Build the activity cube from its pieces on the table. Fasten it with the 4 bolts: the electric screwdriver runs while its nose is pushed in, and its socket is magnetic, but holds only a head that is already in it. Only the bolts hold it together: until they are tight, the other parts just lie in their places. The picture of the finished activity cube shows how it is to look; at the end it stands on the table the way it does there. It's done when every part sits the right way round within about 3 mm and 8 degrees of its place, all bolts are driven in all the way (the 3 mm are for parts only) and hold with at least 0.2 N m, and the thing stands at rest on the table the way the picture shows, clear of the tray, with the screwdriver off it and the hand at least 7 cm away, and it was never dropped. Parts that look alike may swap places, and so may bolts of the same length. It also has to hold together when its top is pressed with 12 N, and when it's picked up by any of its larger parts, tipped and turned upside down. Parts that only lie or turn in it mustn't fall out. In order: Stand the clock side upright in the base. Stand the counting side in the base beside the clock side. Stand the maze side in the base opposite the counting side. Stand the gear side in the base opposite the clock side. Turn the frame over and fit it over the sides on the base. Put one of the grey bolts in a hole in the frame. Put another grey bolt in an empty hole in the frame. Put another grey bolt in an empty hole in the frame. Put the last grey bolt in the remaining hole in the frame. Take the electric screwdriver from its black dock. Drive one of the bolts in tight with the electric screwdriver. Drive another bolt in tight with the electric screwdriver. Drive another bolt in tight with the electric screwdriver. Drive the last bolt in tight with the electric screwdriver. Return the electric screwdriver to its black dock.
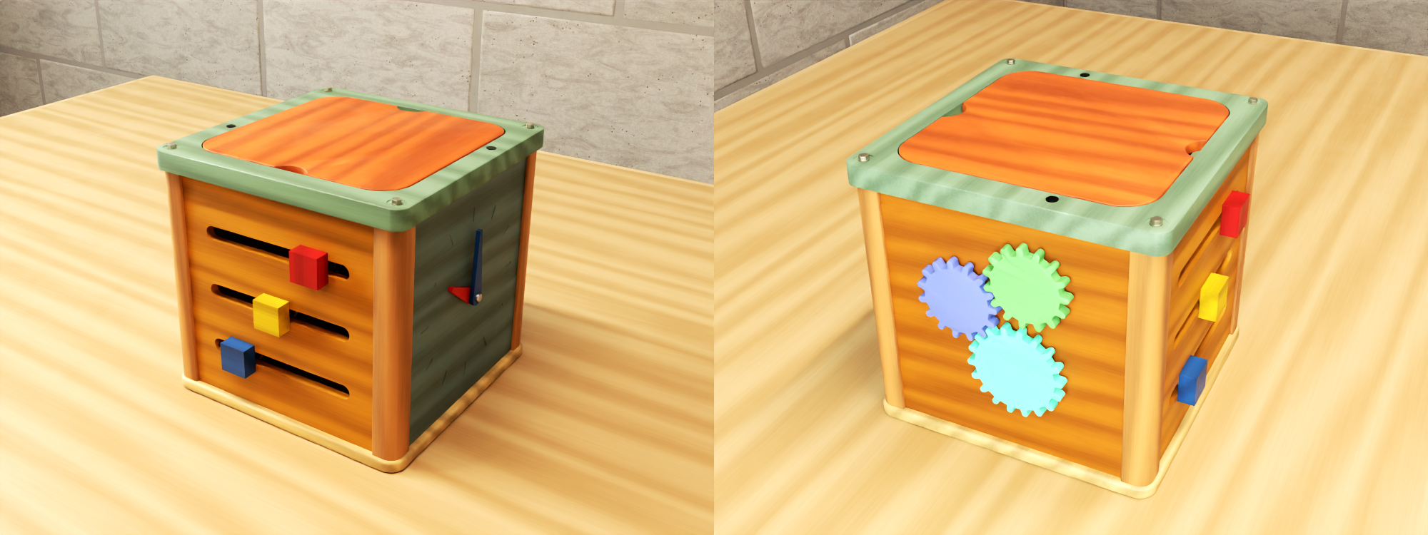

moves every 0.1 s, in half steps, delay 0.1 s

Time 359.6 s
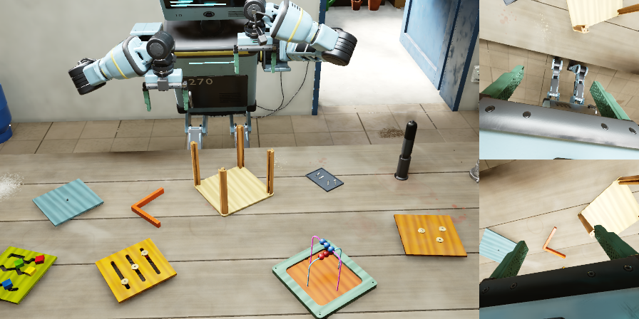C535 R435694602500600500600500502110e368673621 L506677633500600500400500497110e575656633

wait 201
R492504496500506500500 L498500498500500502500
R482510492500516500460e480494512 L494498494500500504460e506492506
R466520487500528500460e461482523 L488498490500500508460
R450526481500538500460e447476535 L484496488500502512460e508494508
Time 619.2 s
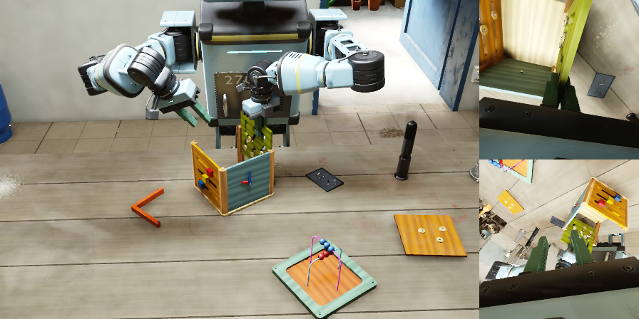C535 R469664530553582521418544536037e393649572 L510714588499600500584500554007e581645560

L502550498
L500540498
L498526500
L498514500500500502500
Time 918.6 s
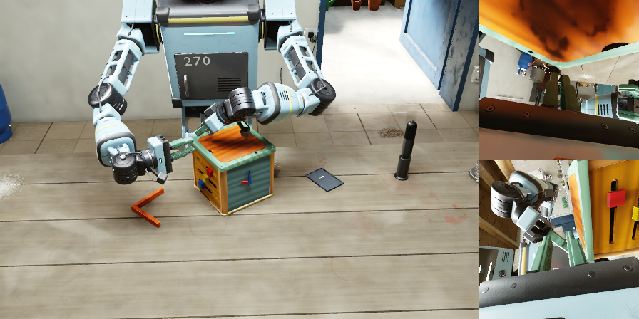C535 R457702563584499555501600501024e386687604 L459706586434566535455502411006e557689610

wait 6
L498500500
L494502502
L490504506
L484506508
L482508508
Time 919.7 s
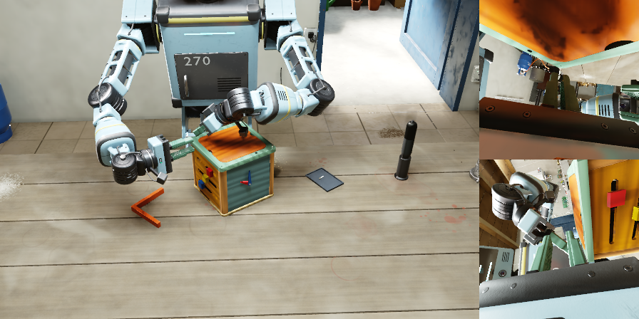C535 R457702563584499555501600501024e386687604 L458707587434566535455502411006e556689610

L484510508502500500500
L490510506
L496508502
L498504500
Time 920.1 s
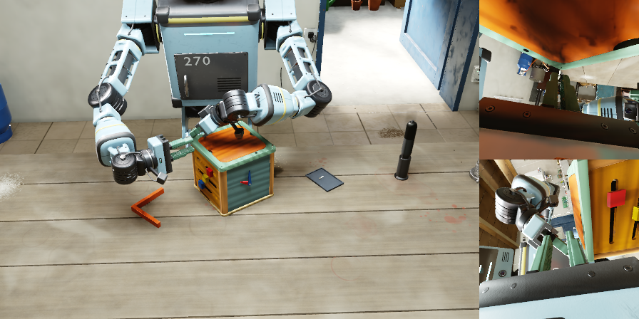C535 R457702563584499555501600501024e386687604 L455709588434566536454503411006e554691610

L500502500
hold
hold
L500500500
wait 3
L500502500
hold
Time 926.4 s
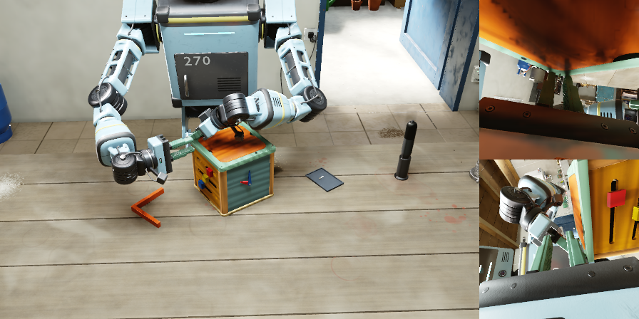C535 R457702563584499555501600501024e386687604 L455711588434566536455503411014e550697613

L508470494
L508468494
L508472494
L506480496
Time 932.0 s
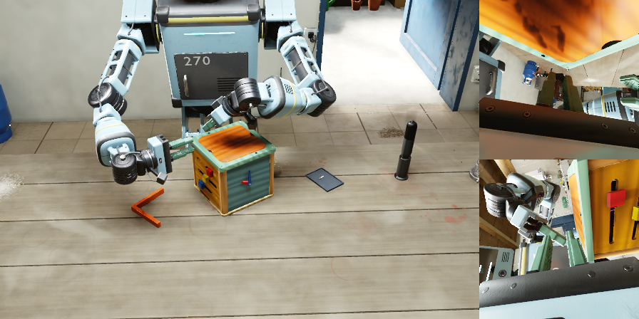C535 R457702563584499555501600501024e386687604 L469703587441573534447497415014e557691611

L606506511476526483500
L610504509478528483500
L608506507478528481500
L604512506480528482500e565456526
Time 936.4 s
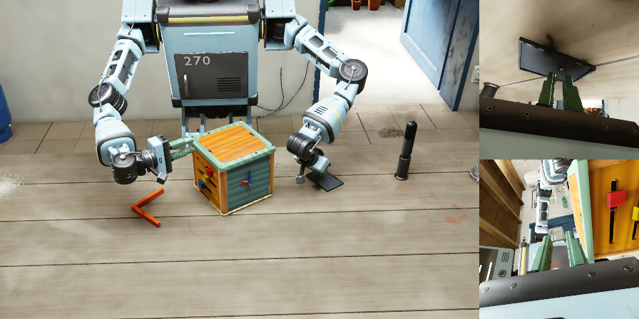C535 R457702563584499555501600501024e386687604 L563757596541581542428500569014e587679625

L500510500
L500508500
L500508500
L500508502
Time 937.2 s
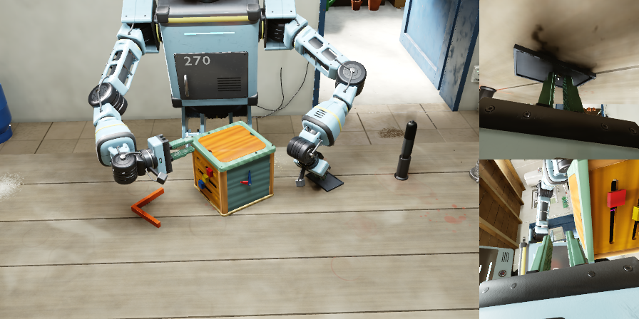C535 R457702563584499555501600501024e386687604 L564760596540581543427500569014e586681625

hold
hold
hold
hold
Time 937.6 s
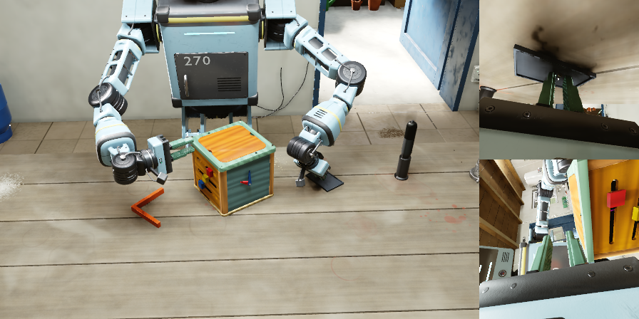C535 R458702563584499555501600501024e386687604 L564760596540581543427500569014e586681625

hold
hold
hold
L500500500500500500486
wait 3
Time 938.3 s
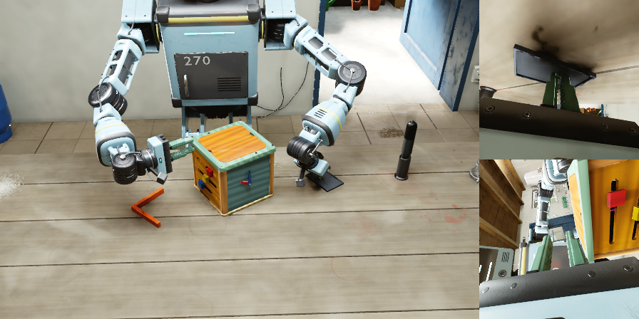C535 R457702563584499555501600501024e386687604 L564760596540581543427500569006e586681625

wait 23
L500498498
L498490498
L498478500
L496464500
L490452496500502504500
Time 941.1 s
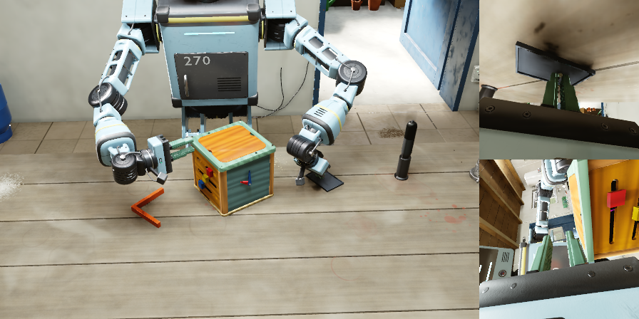C535 R457702563584499555501600501024e386687604 L563758596540581543427500569006e587680625

L480440490500502510500
L470432483500504516500
L461428477499506522500e506462492
L453424475499508526500e504450486
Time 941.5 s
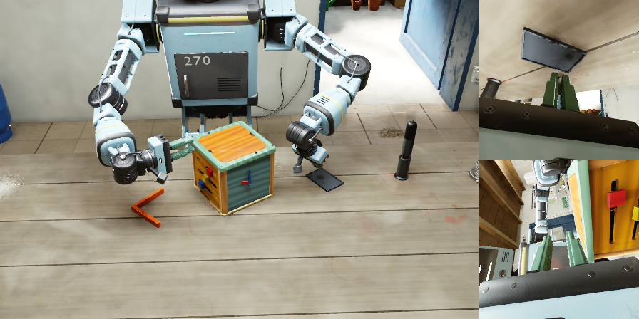C535 R457702563584499555501600501024e386687604 L559745594535584541429495570006e589675625

L445422471497508530500
L443424471497508532500
L445424469495508532500
L445424469495510532500
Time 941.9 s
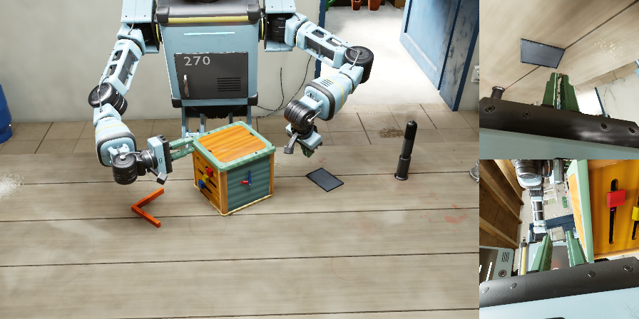C535 R457702563584499555501600501024e386687604 L548729588519591538436482575006e589667623

L443426467493510532500e490474486
L437430462491512534500
L431432458489512536500
L427440458489512538500
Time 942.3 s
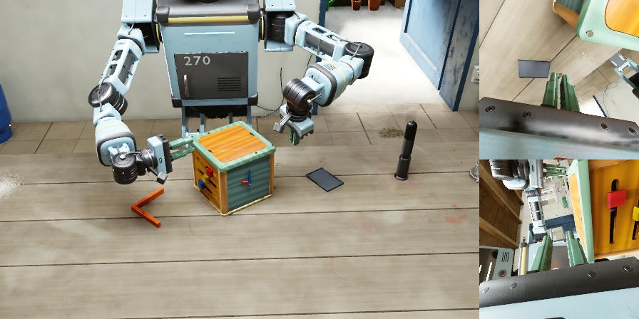C535 R457702563584499555501600501024e386687604 L535712580498595532448472581006e587661620

L421446456485514540500
L415456456481514542500
L411466452479514544500
L409476450477514543500
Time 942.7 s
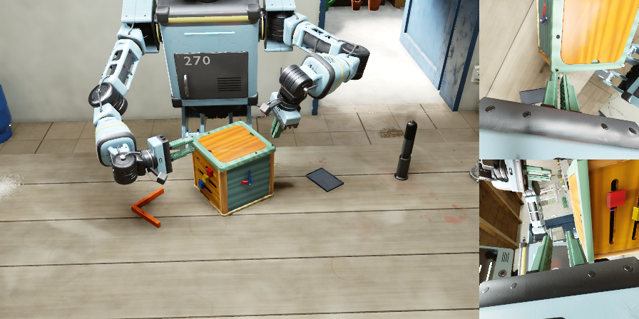C535 R457702563584499555501600501024e386687604 L517700571473594523466468589006e582661615

L409490450473514543500
L409502450471512543500
L413512448469512541500
L421520452469510537500
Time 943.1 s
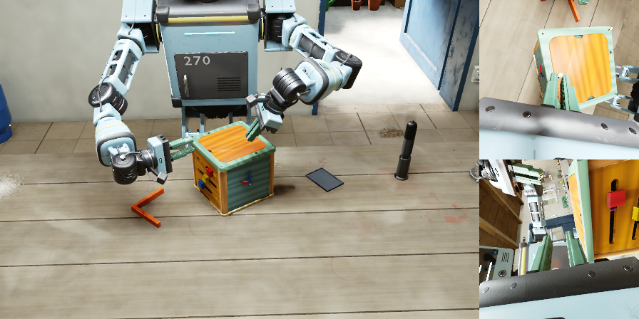C535 R457702563584499555501600501024e386687604 L497697560446583511485478596006e576668612

L433528460473506531500
L447532469479504524500
L466534479486502516500
L482530488492502508500e492518502
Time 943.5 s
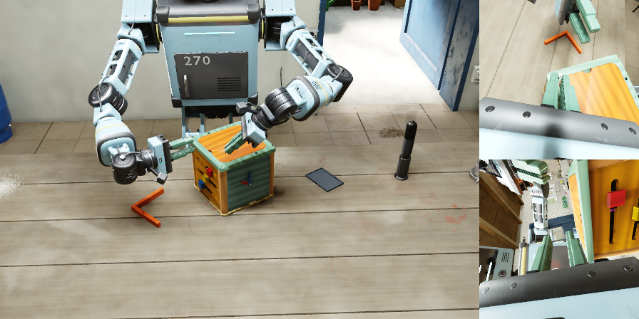C535 R458702563584499555501600501024e386687604 L482702551428569500495495600006e569678611

L494524496
L498514500
L500508500
hold
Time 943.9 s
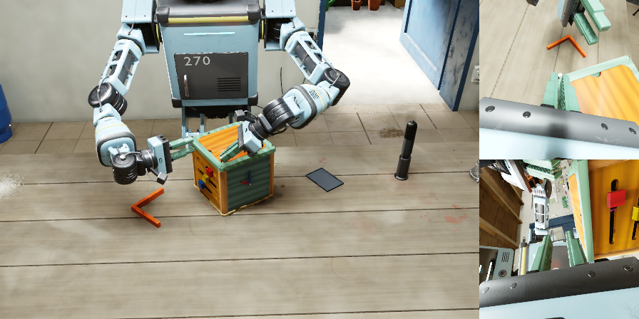C535 R458702563584499555501600501024e386687604 L480707549425567498496499600006e567681611

hold
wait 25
L502502500
L502506502
L502510502
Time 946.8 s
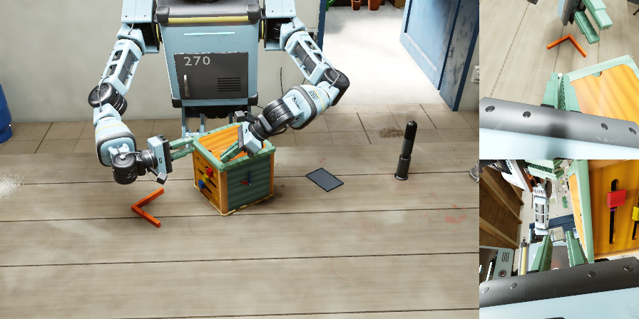C535 R457702563584499555501600501024e386687604 L480708549426567498496499600006e567681611

L502512500
L502510500
L500506500
hold
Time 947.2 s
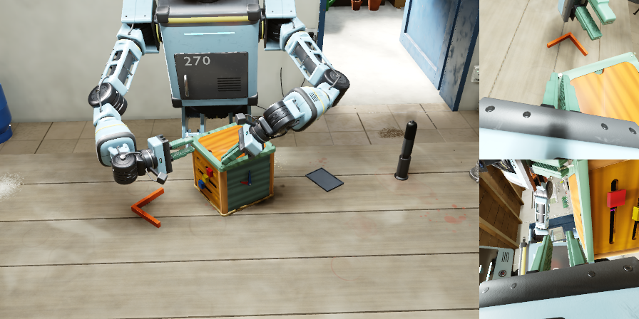C535 R457702563584499555501600501024e386687604 L481710549425567498496499600006e568682612

hold
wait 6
L500502500
L500504500
L500504500
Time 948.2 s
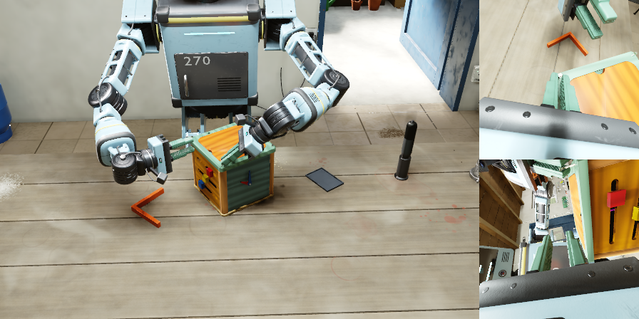C535 R457702563584499555501600501024e386687604 L480710549426567498496499600006e568682612

L500504502
L500504502
L500506502
hold
L498506500
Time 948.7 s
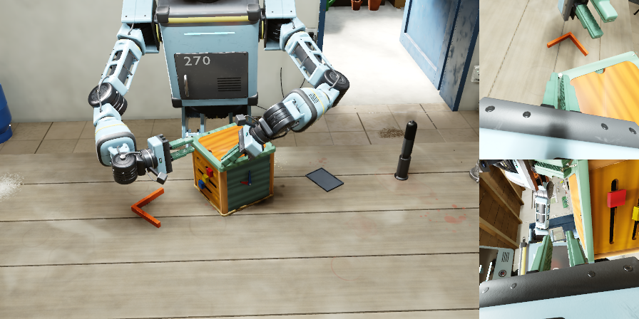C535 R457702563584499555501600501024e386687604 L480711549425566497496499600006e568682612

L498506498
L500504498
L502498498
hold
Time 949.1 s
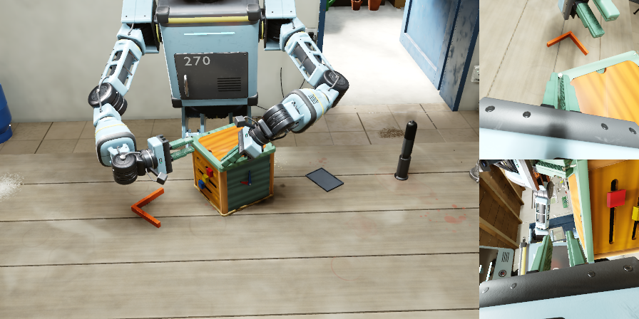C535 R457702563584499555501600501024e386687604 L480712549426567498496498600006e567683612

L504502498
L504504500
L504506502
L502506502
hold
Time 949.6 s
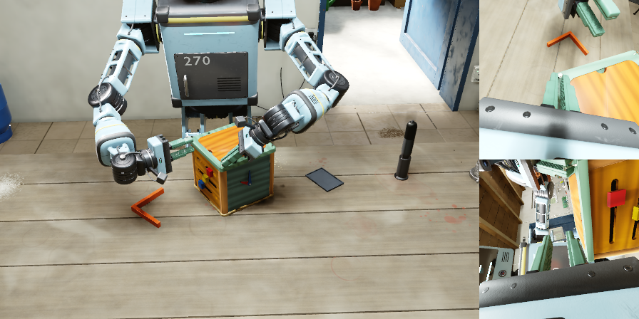C535 R457702563584499555501600501024e386687604 L480712549425566498496499600006e567683612

L502506502
L502506500
hold
hold
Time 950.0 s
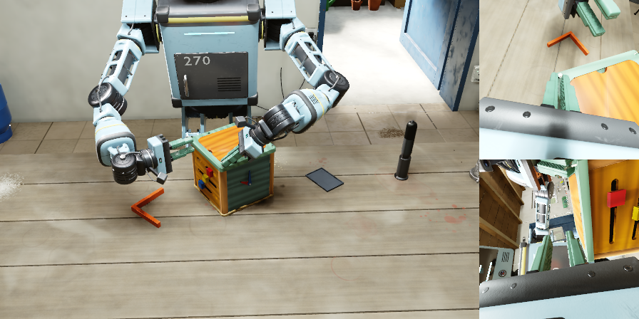C535 R457702563584499555501600501024e386687604 L480712549425566497496499600006e567683612

hold
hold
Le456572517
hold
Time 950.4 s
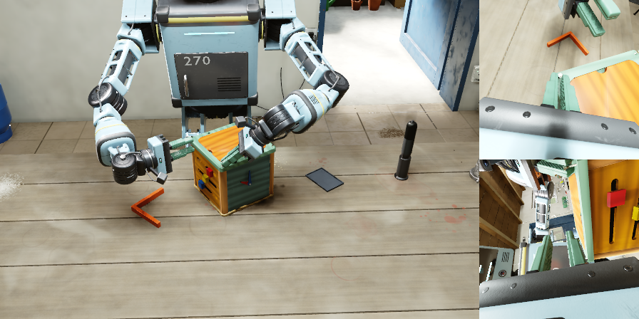C535 R457702563584499555501600501024e386687604 L480712549425567498496499600006e567683612

hold
L500500500500500500500e512480494
hold
hold
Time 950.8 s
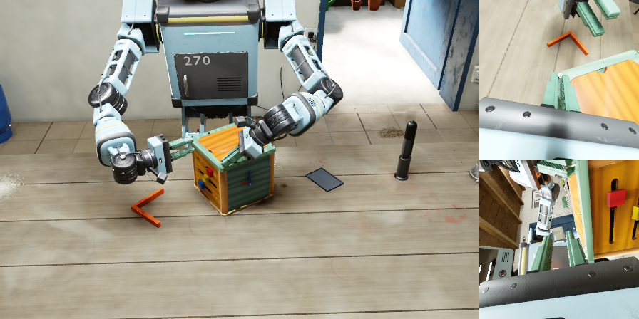C535 R457702563584499555501600501024e386687604 L480712549425566498496499600006e563690614

hold
hold
hold
hold
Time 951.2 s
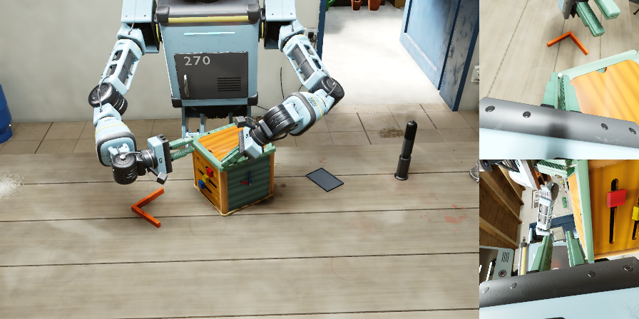C535 R457702563584499555501600501024e386687604 L480712549425566498496499600006e564689614

hold
hold
hold
hold
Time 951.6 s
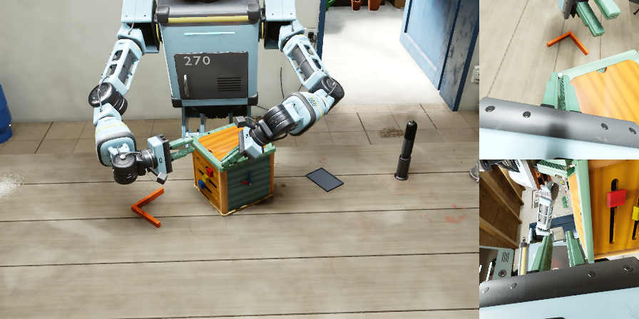C535 R457702563584499555501600501024e386687604 L480712549425566498496499600006e564689614

hold
L500500500500500500514
L500500500500500500508
hold
hold
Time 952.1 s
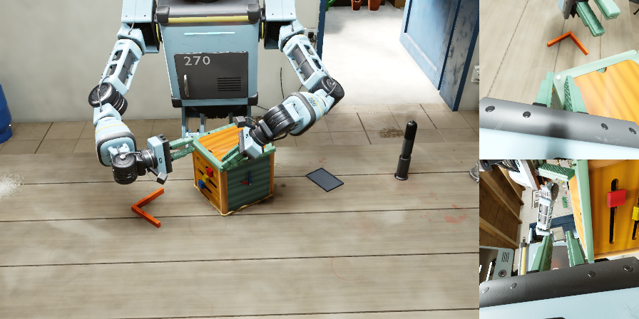C535 R457702563584499555501600501024e386687604 L480712549425566498496499600018e564689614

hold
L502496500
L504490500
L506482500
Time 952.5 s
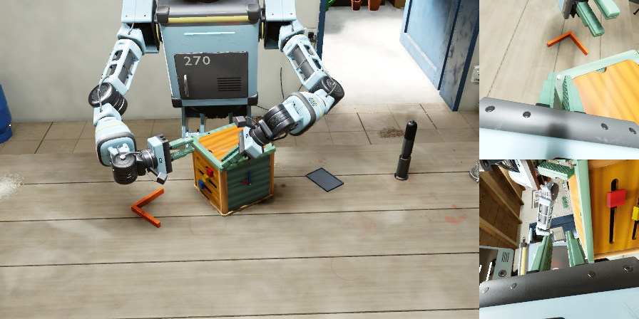C535 R457702563584499555501600501024e386687604 L481712549425566498496499600014e564689614

L506474500
L508466500
L510462500
L510464500
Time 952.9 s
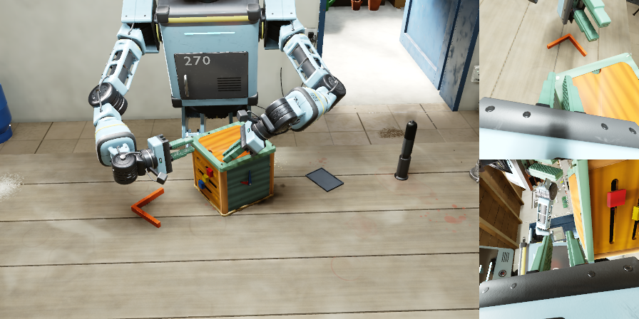C535 R457702563584499555501600501024e386687604 L482706549425566498496499600014e565687613

L508466500
L506474500
L504484500
L502492500
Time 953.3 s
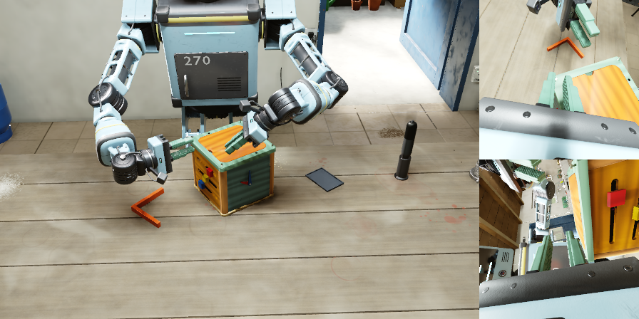C535 R457702563584499555501600501024e386687604 L484699550425566498496499600014e567684612

hold
hold
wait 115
Le512480496
Le522464495
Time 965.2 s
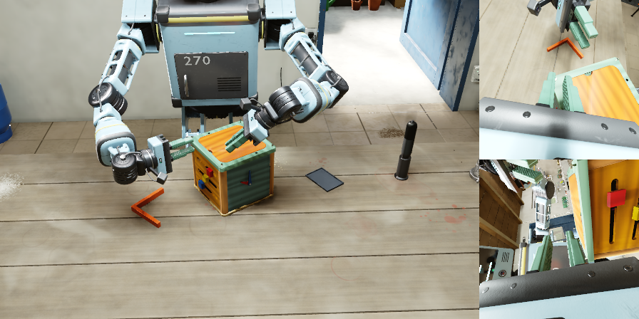C535 R457702563584499555501600501024e386687604 L484698550425566498496499600014e567683612

Le522460497
Le518460496
L500498500e516460496
Le514462496
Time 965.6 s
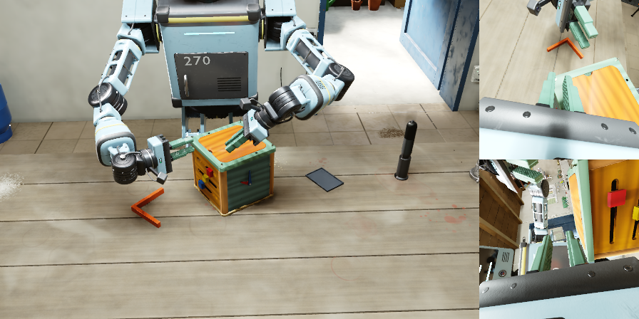C535 R457702562584499555501600501024e386687604 L484698550425566498496499600014e571675611

Le512462496
hold
Le502486498
hold
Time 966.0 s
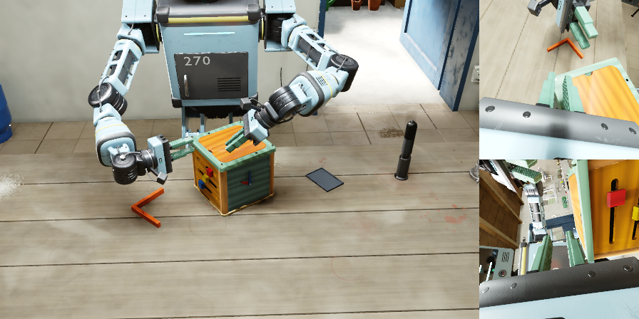C535 R457702563584499555501600501024e386687604 L484698549425566498496499600014e574668610

hold
hold
hold
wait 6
L504500500502498500500
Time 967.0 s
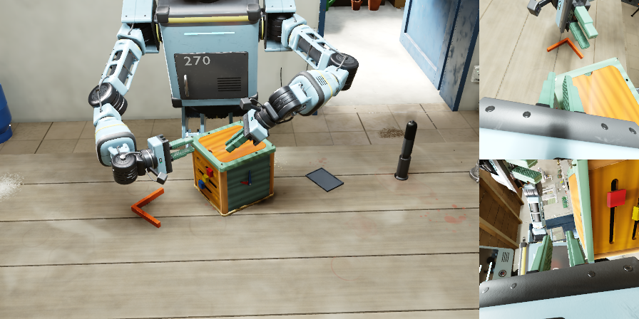C535 R457702563584499555501600501024e386687604 L484698549425566498496499600014e574667610

L514500504504496498500
L528500509506494494540
L550500515510490492540
L567502522514486490540
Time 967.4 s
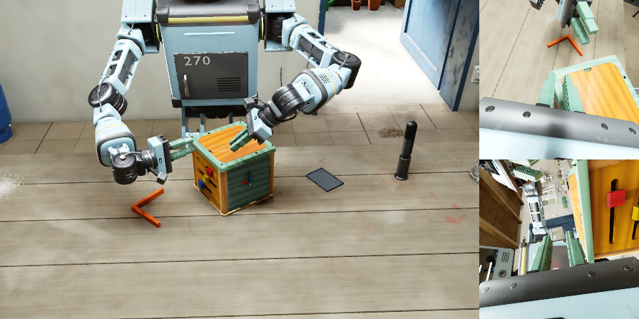C535 R457702563584499555501600501024e386687604 L488698551427568497492495600021e576666612

L583502528518482486530
L595502532520480484500e555474541
L599500532520480484500
L597498530520480484500
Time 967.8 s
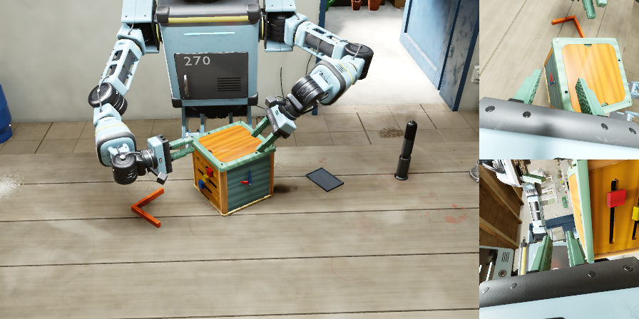C535 R457702563584499555501600501024e386687604 L508698557435576497477484596058e587662620

L595500530518478484500
L595500530518476484500
L597502530518476484500e537478547
L597502528516478484500
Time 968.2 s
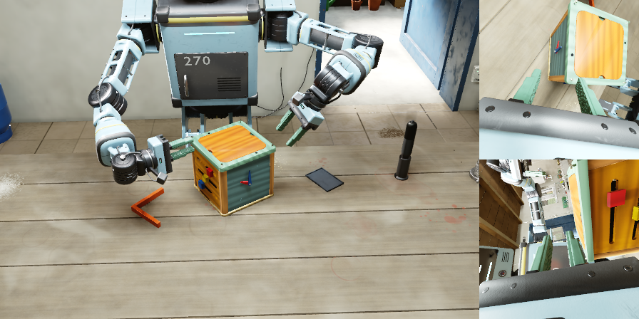C535 R457702563584499554501600501024e386687604 L529698564444583498458474587058e597659630

L597500528514476484500
L597502530514476484500
L597498530514474484500
L597498530514474484500
